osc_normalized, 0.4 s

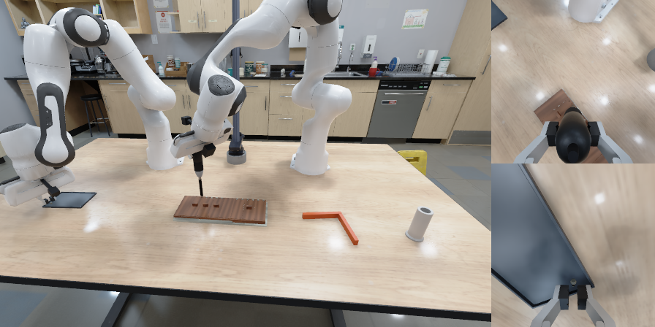R 414 -659 22, 0 0 -100, 90 -43 0, 9. L 358 -85 205, -34 -41 -85, -76 65 0, 33. Camera 1050 144 532, -88 -8 -46, -9 100 -1

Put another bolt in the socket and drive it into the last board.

[-0.001, 0.001, -0.010, 0.000, 0.000, 0.000, 0.76, 0.004, 0.002, -0.009, 0.000, 0.000, 0.000, 0.96]
